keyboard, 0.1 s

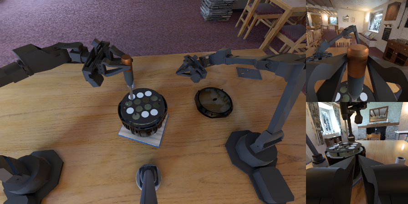R 118 451 495, -89 6 -45, -45 2 89, 5. L -76 274 340, 99 9 -15, -14 -2 -99, 31. Head -6 54. Camera 659, 0 81 59, 100 0 0

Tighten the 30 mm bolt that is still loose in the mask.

L> d20 r2 w5 q1 x5
